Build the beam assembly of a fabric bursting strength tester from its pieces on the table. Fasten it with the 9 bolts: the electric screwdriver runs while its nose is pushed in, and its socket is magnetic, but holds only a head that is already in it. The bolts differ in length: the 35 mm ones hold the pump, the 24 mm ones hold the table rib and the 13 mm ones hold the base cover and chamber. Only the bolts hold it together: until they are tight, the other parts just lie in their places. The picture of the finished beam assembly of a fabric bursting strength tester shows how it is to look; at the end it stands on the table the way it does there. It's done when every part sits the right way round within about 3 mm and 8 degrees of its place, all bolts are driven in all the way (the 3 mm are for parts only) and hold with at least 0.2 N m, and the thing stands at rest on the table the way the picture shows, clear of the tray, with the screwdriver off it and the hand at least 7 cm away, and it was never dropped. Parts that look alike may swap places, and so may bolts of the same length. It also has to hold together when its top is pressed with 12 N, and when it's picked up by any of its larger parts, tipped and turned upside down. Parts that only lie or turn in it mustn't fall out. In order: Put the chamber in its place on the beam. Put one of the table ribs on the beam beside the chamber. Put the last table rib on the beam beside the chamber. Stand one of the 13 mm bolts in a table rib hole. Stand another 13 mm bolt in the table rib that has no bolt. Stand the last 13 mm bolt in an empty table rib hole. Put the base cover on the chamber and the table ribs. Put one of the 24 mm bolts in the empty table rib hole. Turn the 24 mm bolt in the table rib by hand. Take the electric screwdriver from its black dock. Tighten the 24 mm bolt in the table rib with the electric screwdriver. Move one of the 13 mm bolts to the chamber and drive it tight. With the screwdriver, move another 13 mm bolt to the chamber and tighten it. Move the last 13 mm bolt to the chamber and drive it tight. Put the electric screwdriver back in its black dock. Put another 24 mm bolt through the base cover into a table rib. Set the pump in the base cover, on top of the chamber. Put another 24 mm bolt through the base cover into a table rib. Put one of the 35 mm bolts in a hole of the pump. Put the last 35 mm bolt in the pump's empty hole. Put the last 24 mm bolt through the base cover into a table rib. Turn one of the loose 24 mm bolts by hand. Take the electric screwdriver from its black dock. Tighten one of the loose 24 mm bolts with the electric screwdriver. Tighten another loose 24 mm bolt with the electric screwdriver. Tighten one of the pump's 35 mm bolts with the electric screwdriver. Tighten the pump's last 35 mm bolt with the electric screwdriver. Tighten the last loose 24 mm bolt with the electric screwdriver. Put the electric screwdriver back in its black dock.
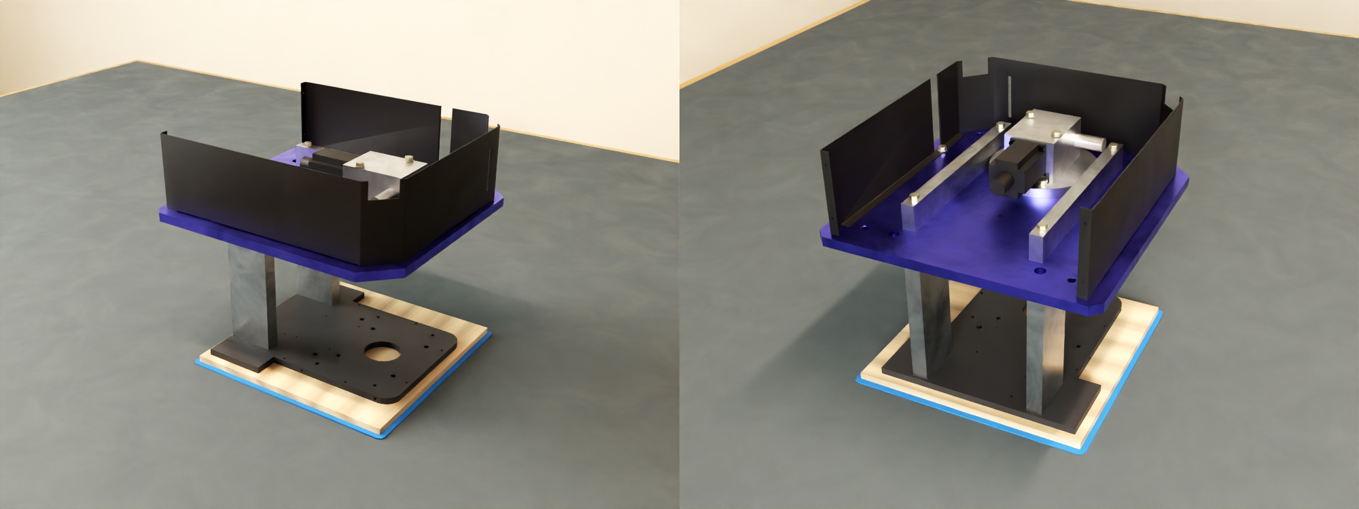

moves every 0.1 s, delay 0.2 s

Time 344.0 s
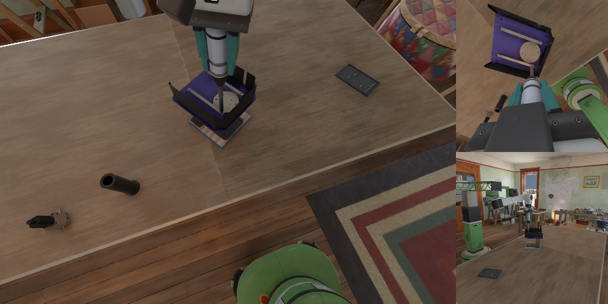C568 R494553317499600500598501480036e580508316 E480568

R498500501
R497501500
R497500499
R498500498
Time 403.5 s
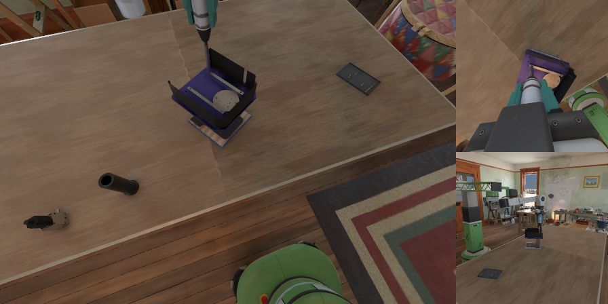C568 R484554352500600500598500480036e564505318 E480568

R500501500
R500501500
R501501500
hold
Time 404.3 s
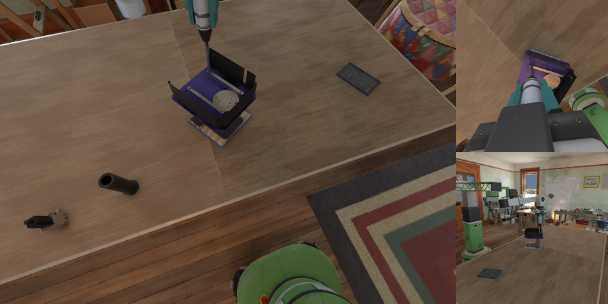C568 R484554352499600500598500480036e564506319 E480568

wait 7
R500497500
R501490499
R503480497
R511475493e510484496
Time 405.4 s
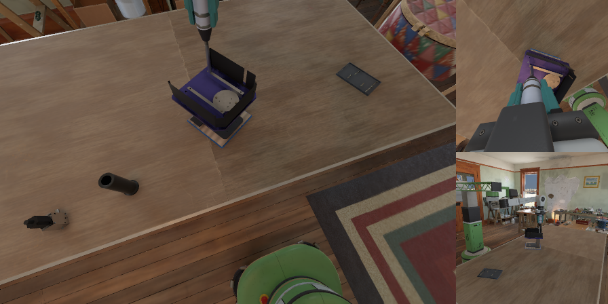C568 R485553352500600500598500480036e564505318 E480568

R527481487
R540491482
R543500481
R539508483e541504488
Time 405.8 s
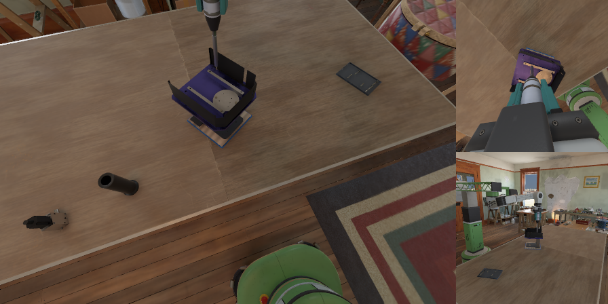C568 R495545347499600501598501480036e575501316 E480568

R529514487
R518516492
R508512496
R503507499
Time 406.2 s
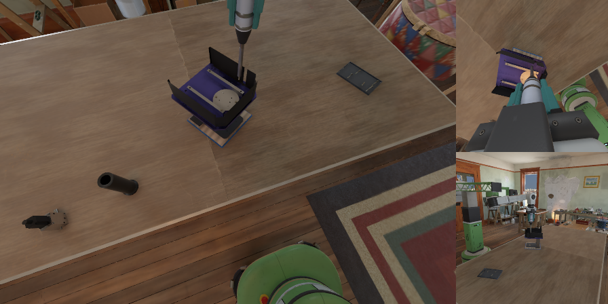C568 R507550341499600500598501480036e588503312 E480568

R500504500
R499503500
hold
hold
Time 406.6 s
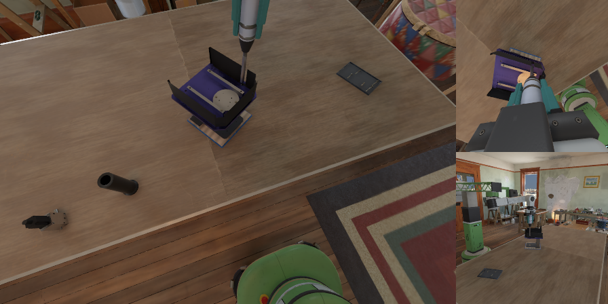C568 R508553341500600500598500480036e589505312 E480568

hold
hold
hold
hold
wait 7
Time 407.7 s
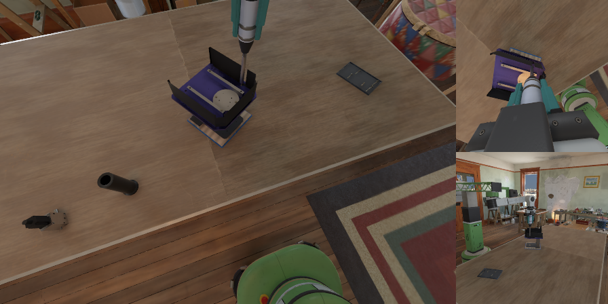C568 R508553341500600500598500480036e589505312 E480568

hold
R501499500
R502499502
R502499503
R503499503
R503499502
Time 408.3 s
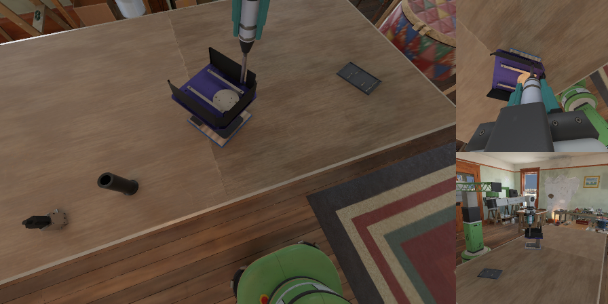C568 R508554342500600500598500480036e589505312 E480568

R502498503
R501499502
R501500502
R502501501
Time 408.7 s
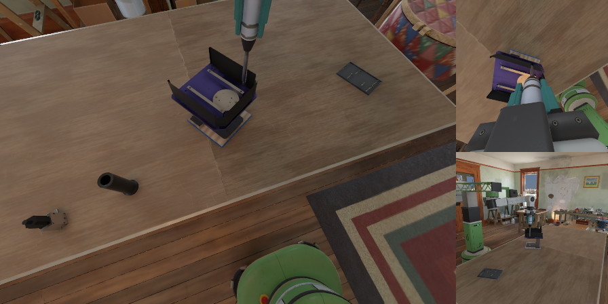C568 R509554343500600500598500480036e589505312 E480568

R501501501
R500501500
hold
R499500499
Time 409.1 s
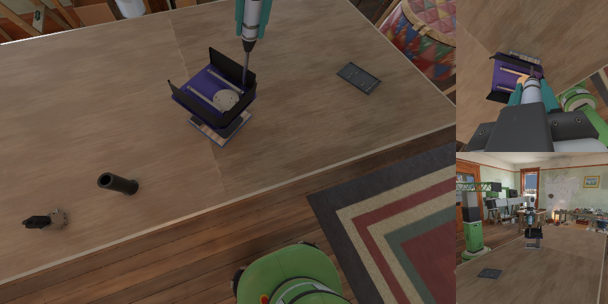C568 R510555344500600500598500480036e590506312 E480568

hold
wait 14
R500500500
R500501499
R500502499
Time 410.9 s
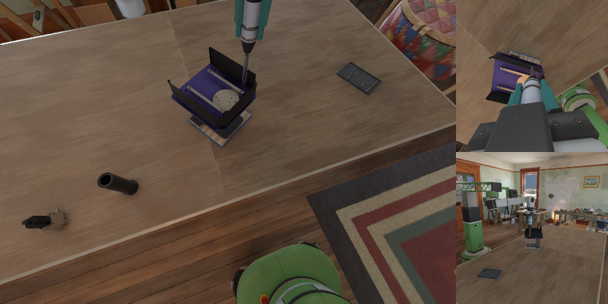C568 R509555343500600500598500480036e590507312 E480568

hold
hold
hold
R500499500
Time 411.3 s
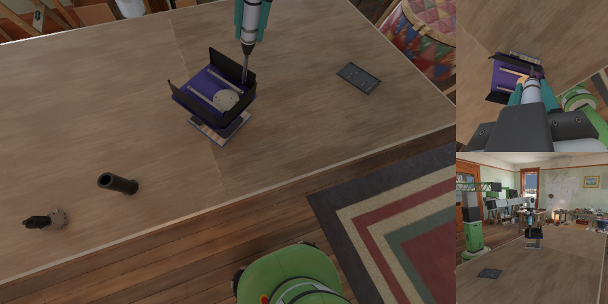C568 R509556343499600500598501480036e590507312 E480568

R499499500
R499499499
hold
R500499499
R501499499
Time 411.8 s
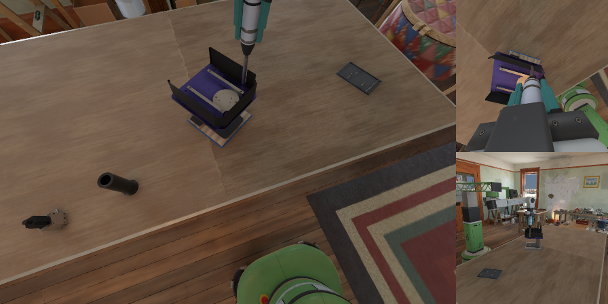C568 R509556343500600500598500480036e589507312 E480568

hold
R501499499
R501499499
R502499500e501497499
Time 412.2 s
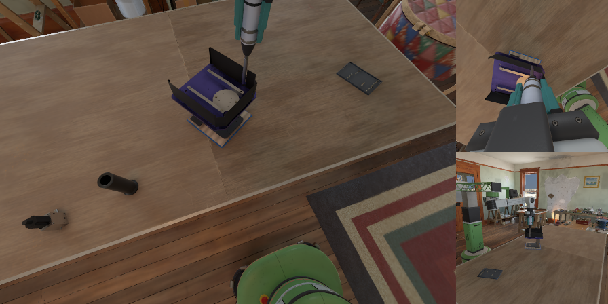C568 R509556343499600500598501480036e590507312 E480568

hold
R501499501
R500499502
R499499501
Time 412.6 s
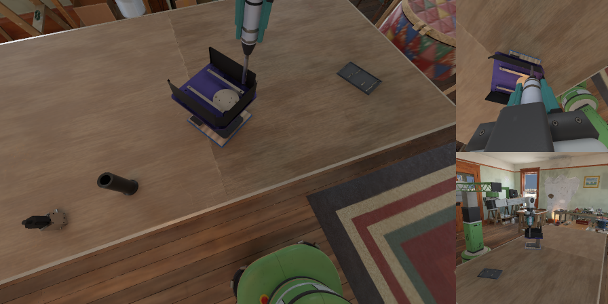C568 R510556343499600500598501480036e590506312 E480568

hold
R499500499
hold
hold
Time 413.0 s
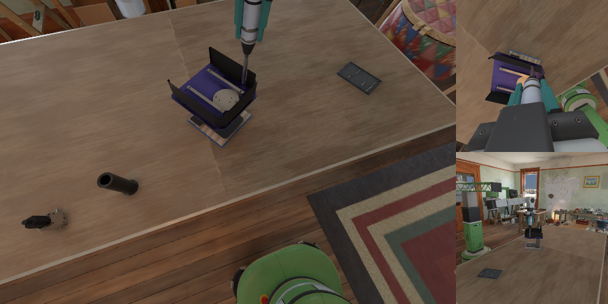C568 R509556343500600500598500480036e590506312 E480568

hold
hold
hold
hold
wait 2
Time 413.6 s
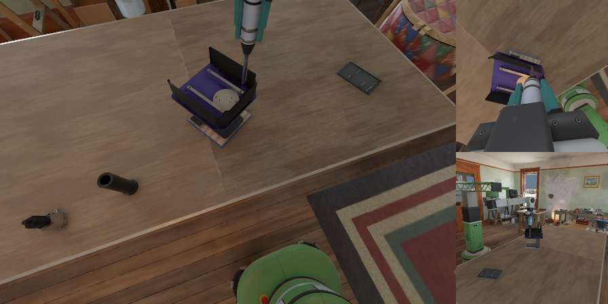C568 R509556343500600500598500480036e589506312 E480568

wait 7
R500501500
hold
R500502500
hold
R500502500
hold
hold
R501502500
hold
hold
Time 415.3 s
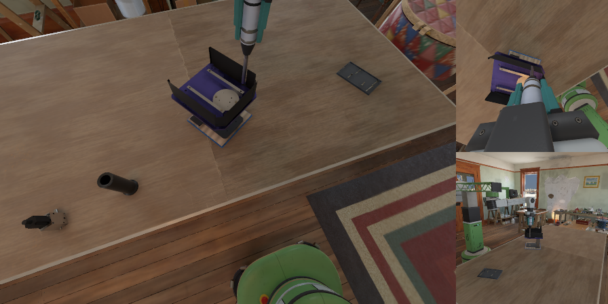C568 R509556343500600500598500480036e590507312 E480568

R500502500
hold
R500503501
hold
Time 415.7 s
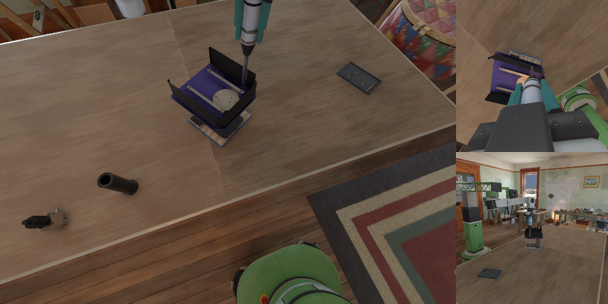C568 R509556343499600500598501480036e590507312 E480568

hold
R499502500
hold
hold
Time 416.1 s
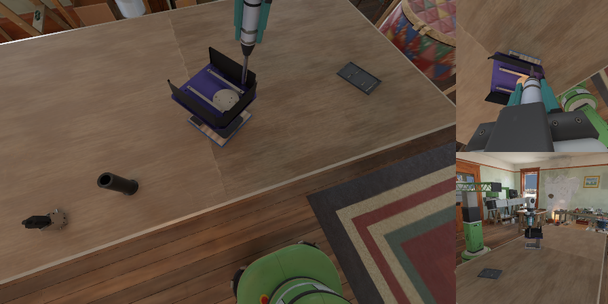C568 R509557344499600499598500480036e589507312 E480568

hold
hold
hold
hold
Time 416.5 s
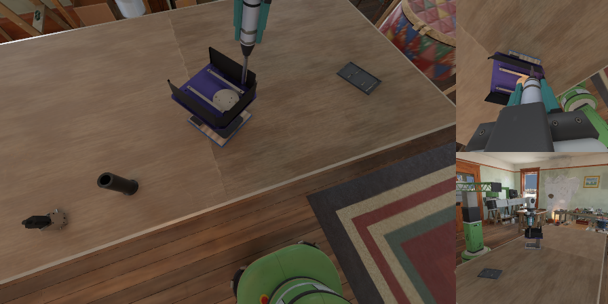C568 R509557343500600500598500480036e589507312 E480568

hold
R500502500
hold
R501502500
